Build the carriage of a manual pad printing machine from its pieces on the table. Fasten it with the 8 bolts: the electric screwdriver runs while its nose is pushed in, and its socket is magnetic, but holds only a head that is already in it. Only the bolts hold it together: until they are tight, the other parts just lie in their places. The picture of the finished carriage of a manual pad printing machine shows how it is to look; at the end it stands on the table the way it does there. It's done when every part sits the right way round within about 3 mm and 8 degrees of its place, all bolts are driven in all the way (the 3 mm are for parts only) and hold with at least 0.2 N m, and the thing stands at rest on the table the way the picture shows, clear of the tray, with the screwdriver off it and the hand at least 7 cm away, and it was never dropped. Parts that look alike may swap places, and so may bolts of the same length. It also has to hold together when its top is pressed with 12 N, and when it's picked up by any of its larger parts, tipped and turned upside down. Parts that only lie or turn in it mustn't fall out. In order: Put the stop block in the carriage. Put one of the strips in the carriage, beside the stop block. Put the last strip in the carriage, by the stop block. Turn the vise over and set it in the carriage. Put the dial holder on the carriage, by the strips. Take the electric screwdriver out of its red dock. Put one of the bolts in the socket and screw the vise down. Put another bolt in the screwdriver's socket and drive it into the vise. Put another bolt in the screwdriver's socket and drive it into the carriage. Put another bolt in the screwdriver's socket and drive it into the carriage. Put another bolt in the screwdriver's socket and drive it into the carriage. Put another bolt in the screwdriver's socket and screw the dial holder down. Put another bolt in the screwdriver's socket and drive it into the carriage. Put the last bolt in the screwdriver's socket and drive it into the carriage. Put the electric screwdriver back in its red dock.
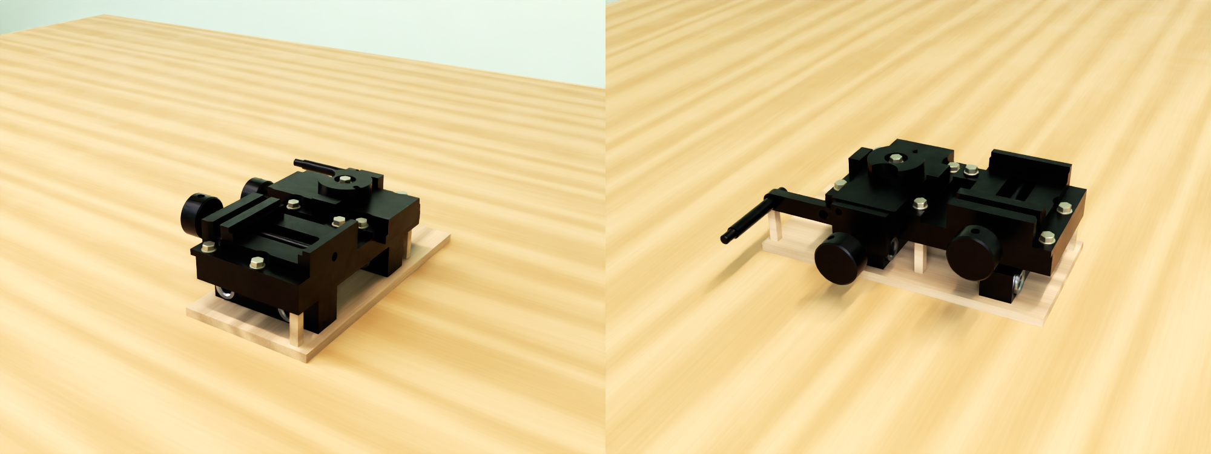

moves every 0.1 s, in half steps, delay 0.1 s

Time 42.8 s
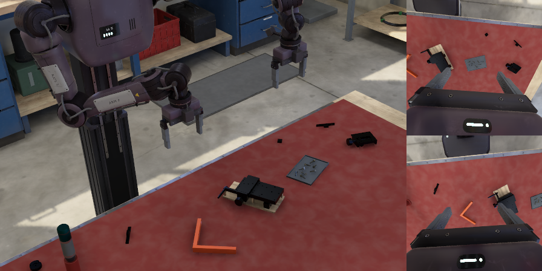C534 R472750614500600500581500559110e389727630 L561735671500600500581500559110e529635732

R497498501 L496498502
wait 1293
L498496503500498500500
L498496508500496500500
L498498511498494499500e497500505
L499498513498492499500
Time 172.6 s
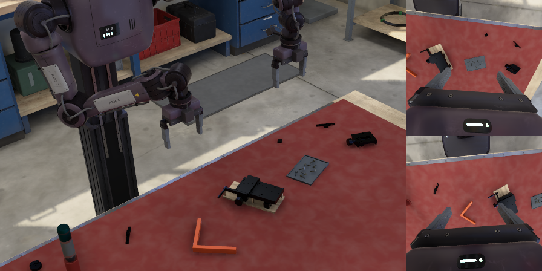C534 R472750614500600500581500559110e389727630 L561735672500600499579501561110e529635733

L499498513500490500500
L498498515500488500500e498500508
L498498515497488501500
L497500517497486501500e494504513
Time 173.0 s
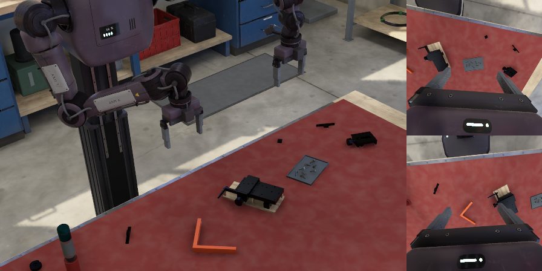C534 R472750614500600500581500559110e389726630 L562734675499600498574502568110e528636736

L496504518499486502500
L494504517499486502500
L491506515498484503500e495516516
L488506512496482502500e494520517
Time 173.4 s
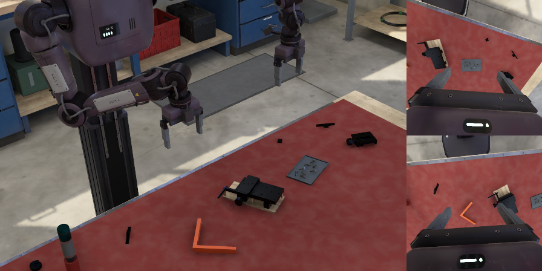C534 R472750614500600500581500559110e389726630 L561736679498600497565504576110e526638739

L487508511495484504500e495522516
L484510507497484505500e496526514
L480512502497484505500e498530511
L479514496496484507500e498532511
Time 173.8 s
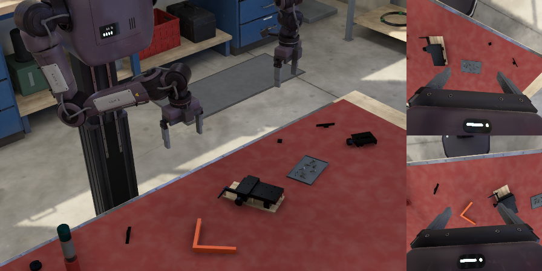C534 R472750614500600500581500559110e389726630 L559738680495600494556508583110e525641742

L479512492496486507500e500530507
L474514489498486508500e501534503
Re506502499 L474514484496486507500
L472514481498488508500e504532498
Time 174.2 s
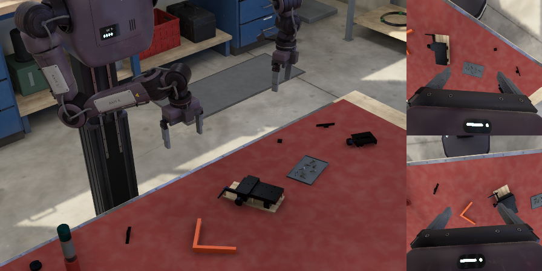C534 R472750614500600500581500559110e389727630 L554743677490599490544514589110e525647743

Re502492501 L475510475498490508500
L472512473498492508500e508536491
Re500490500 L476506471497492505500
L472508469500494504500
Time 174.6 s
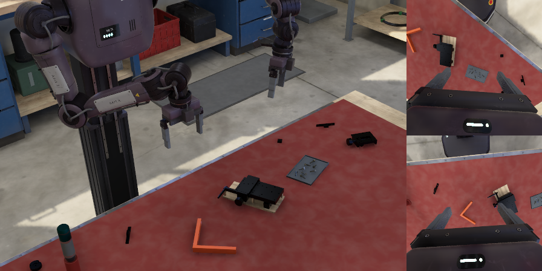C534 R472750614500600500581500559110e389727630 L549745671485598487537518591110e526653742

L477502469501494503500e511524481
Re503502499 L477504469500494504500e513518480
L481498470501496503500
L480486464e516504474
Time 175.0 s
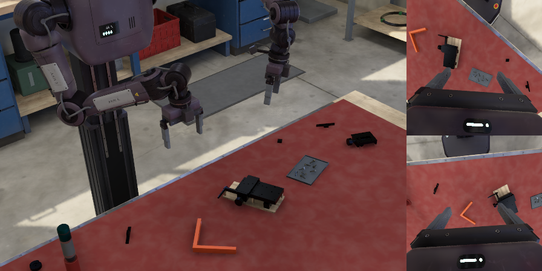C534 R472750614500600500581500559110e389727630 L545748665483598487534518592110e528658739

L484480462503496499500
L485490467506496499500e518496467
Re506506499 L489492477506498499500
L496488479503498495500e512490477
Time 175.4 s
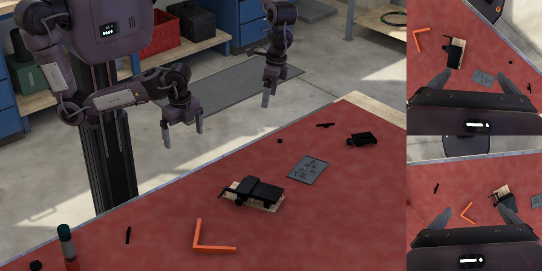C534 R472750614500600500581500559110e389726630 L543745658484598489531515594110e531657733

Re506506499 L498488485505498496500
L503482488503496495500e512478477
Re506510499 L501486494506496494500
L506480490504498493500e509474477
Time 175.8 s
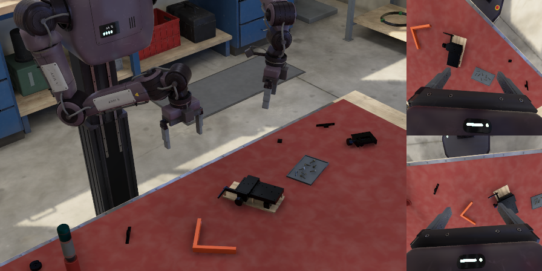C534 R473749614501600500581499559110e389725630 L544741655488599492529511595110e533655729

Re506510499 L505488496506498494500
L511482493504496490500e506474483
Re506510499 L509486501505496491500
L511480497504496493500e505472484
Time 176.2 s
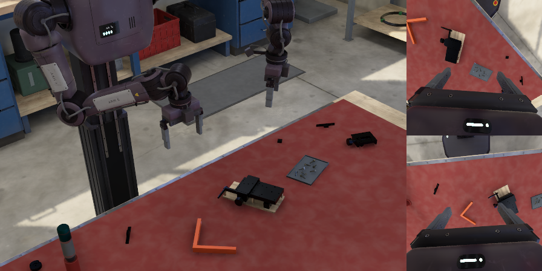C534 R473749614501600500581499559110e389725630 L546738654494600496528506596110e534651726

Re506510499 L507488504505496496500
L511484502501496494500e502474489
Re506510499 L506492506503498495500
L507486500501498494500e500478488
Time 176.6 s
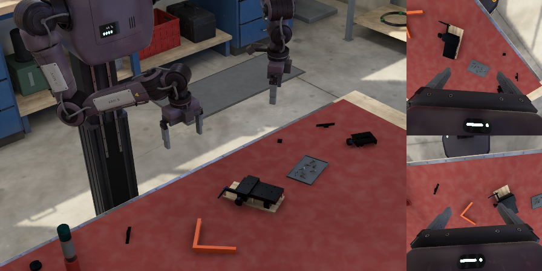C534 R473749614501600500581499559110e389725630 L549736654498600498525503597110e534648725

L502494504505498496500
L504488500
L500496504501498498500
L499496502
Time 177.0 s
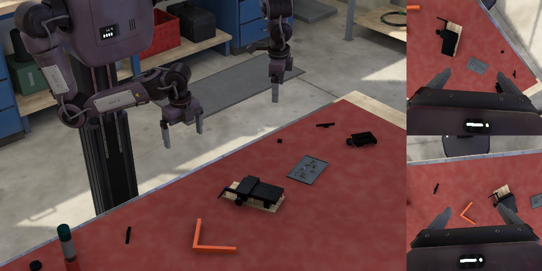C534 R472750614500600500581500559110e389727629 L550735655500600500524500597110e534645724

hold
hold
hold
hold
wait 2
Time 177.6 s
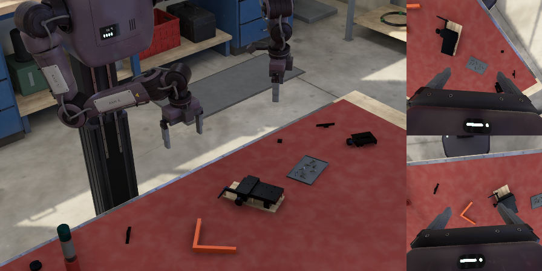C534 R472750614500600500581500559110e389727630 L550735655500600500524500597110e534645724

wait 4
R497504501 L497502501
R497514501e503512499 L497514501e501510494
R497530501e503530499 L497528501e500528496
R497544501e504546500 L497540501e502544497
R497550501e504554500 L497550501e501554498
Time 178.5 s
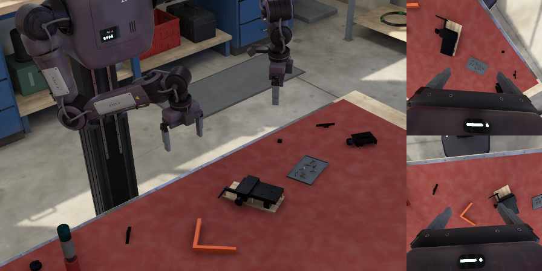C534 R472754614500600500581500559110e389730630 L550738655500600500524500597110e534648723

R497556501e506562499 L497556501e499560497
R496558500e506566499 L496556502e499558497
R496554500e508568498 L496552502e499554497
R497544501e511564497 L497544501e499546497
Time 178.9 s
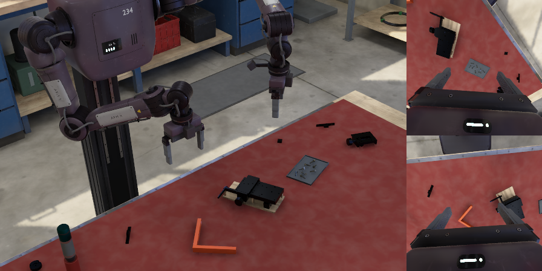C534 R472766614500600500581500559110e388740630 L550751655500600500524500597110e535661723

R497530501e511556497 L497530501e498532496
R497514501e511538497 L496514500
Le500504496
Re504502500 L497498501
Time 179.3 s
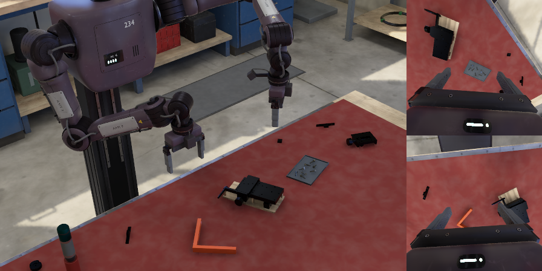C534 R472774614500600500581500559110e389750630 L550759655500600500524500597110e534669724

hold
hold
hold
hold
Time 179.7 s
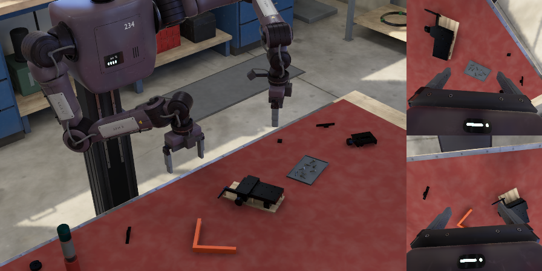C534 R472773614500600500581500559110e389750630 L550758655500600500524500597110e534669724

hold
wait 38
L499508513500500500460
L502526534500500500460
L506544555500500500460
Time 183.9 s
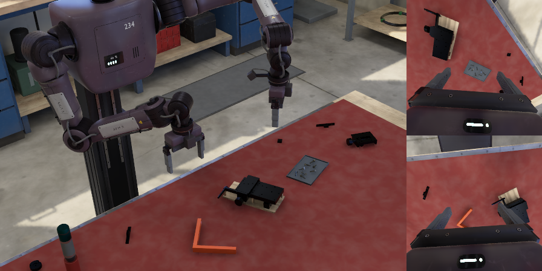C534 R472773614500600500581500559110e389750630 L551760657500600500524500597110e534671726

L510552572
L515558579
L517562579498500499460
L515564579498500499460
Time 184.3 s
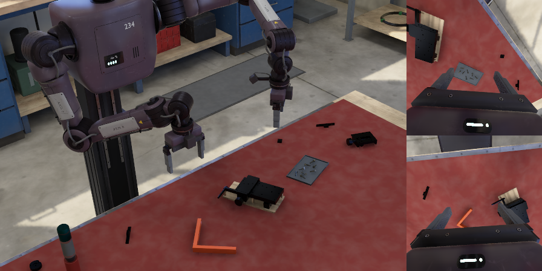C534 R472773614500600500581500559110e389750630 L554773672500600500524500597080e529677738

L512562580501500498460
L512562580501500498471
L513566578
L513566574
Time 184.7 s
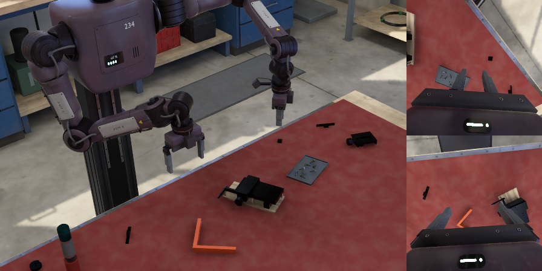C534 R472773614500600500581500559110e389750630 L557787690500600500524500597030e524681745

L511564566
L506558548
L498550522
L494534506
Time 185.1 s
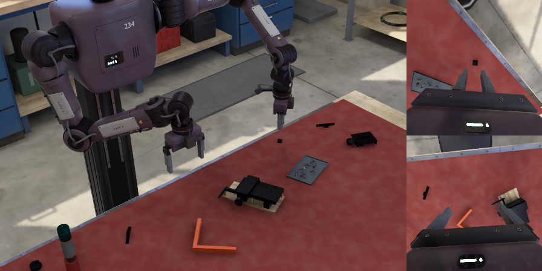C534 R472773614500600500581500559110e389750630 L560800702500600500524500597030e524681745

L496514500
hold
hold
hold
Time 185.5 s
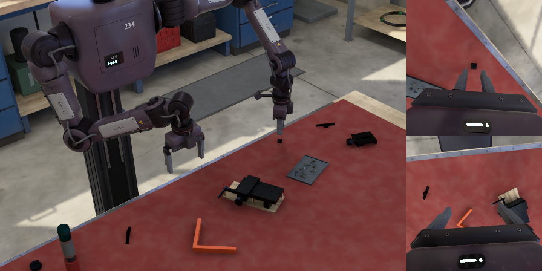C534 R472773614500600500581500559110e389750630 L560805703500600500524500597030e526680742

hold
hold
hold
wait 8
L497502501
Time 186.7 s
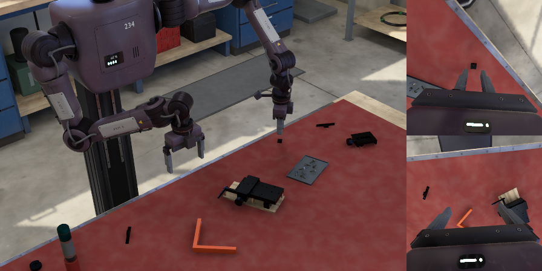C534 R472773614500600500581500559110e389750630 L560805703500600500524500597030e526680742

L497516501
L496532500
L497538498
L497534498e516514470
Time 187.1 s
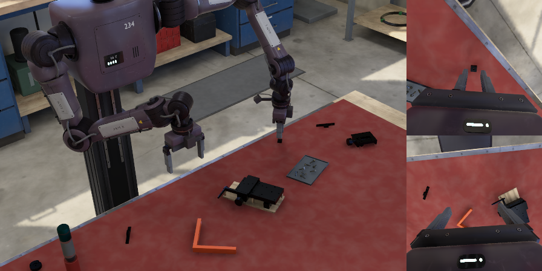C534 R472773614500600500581500559110e389750630 L559812703500600500524500597030e530681736

Re503500499 L497526498
L498516499e507512485
Re502494501 L497506498
Le498506499
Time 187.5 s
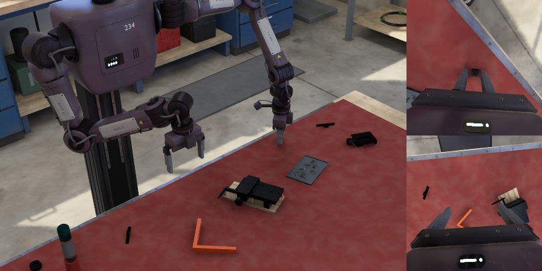C534 R472773614500600500581500559110e389751630 L559816702500600500524500597030e531683732

hold
L498498503500498500470
hold
hold
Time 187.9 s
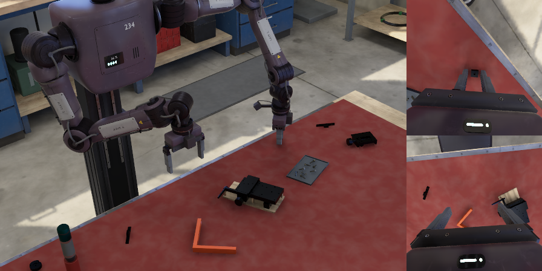C534 R472773614500600500581500559110e389751630 L559816702500600499523501597030e531683733

L497498501
hold
hold
hold
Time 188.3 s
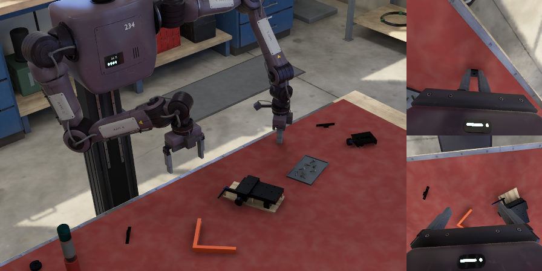C534 R472773614500600500581500559110e389751630 L559816702500600499523501597016e531683733

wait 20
L497492498500502500500
L495470492500506500500
L492452479500514500500
L484456457500534500500
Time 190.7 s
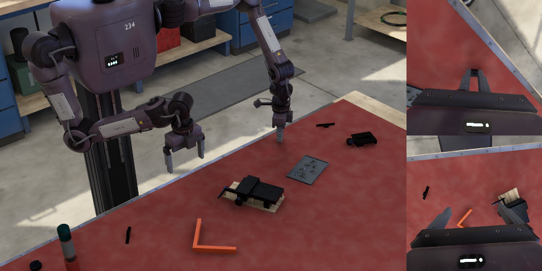C534 R472773614500600500581500559110e389751630 L559811700500600499528501596016e529682737

L480470441501554498500
L479480435501566498500e513506475
Re501496498 L478484437500570500500
L478486444502572501500e513506471
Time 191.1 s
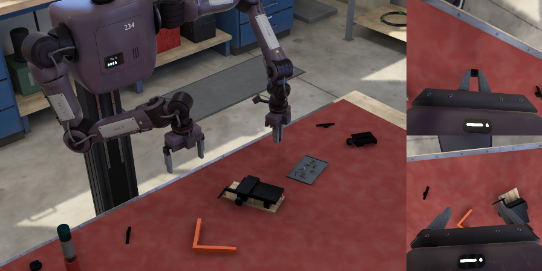C534 R472773614500600500581500559110e389751630 L554806686500600500569500572016e531682733

Re502494501 L479488447500574500500
L479490450500576500500e513506468
Re500494500 L481488446500576500500
L479490450500578500500e512506465
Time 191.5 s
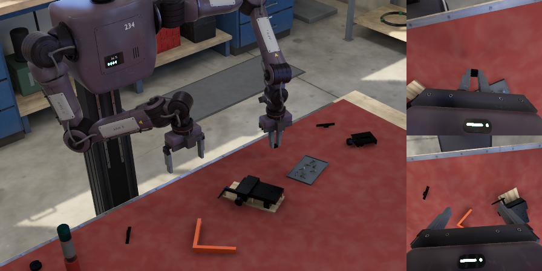C534 R472774614500600500581500559110e389751630 L550804675500600500598500522016e534682726

L483486447500578500500
L480490452500578500500e508510467
L481488451500578500500
L482492454500578500500
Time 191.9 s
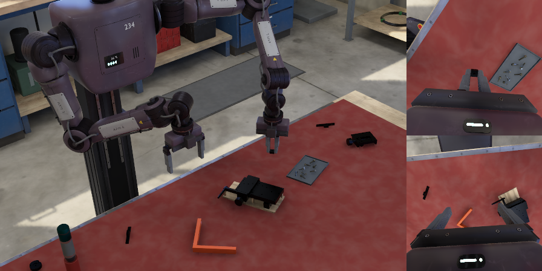C534 R472773614500600500581500559110e389750630 L546802663499600500593501462016e536683719

L486490447498578499500
L485490444500578500500
L482488445500578500500
L481488446500578500500
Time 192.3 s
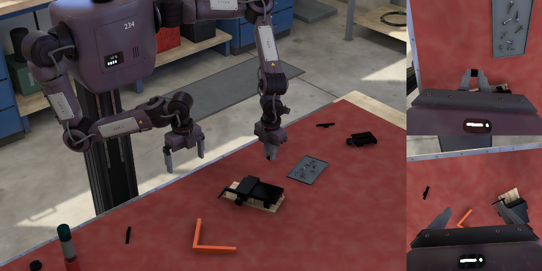C534 R472774614500600500581500559110e389750630 L543800651499600500555501416016e538683708

L481488446498576499500
L481488444498574499500
L479488443501574498500
L478488440501572498500
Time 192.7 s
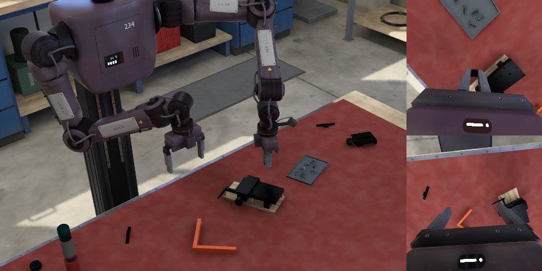C534 R472773614500600500581500559110e389750630 L539798638500600500500500400016e538682697

L478488437500566500500
L479492438500558500500
L482500445500548500500
L488516467500528500500
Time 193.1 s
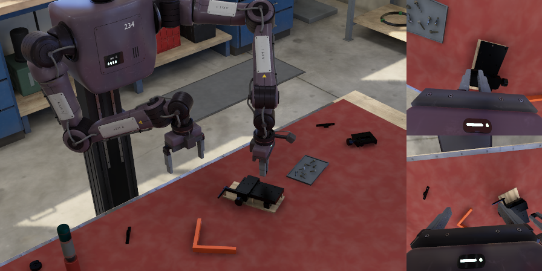C534 R472773614500600500581500559110e389750630 L536797626500600501459501409016e537682687

L492524486498510499500
L497516498498502499500
hold
hold
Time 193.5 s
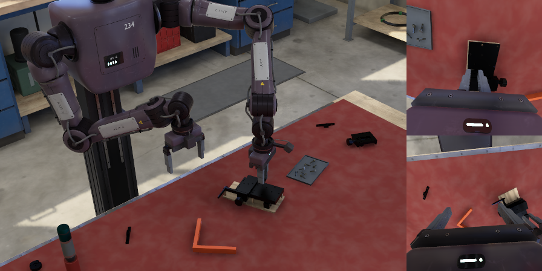C534 R472773614500600500581500559110e389750630 L535801623500600500451500413016e535684681

L497496501500500500500
hold
hold
hold
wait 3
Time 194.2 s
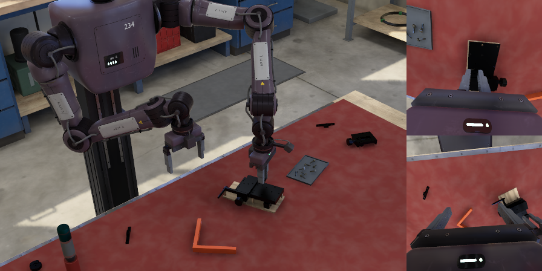C534 R472773614500600500581500559110e389750630 L535800623500600500451500413016e536684681

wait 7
L498504499
L501508498
L500510500
L499510502
L496508502
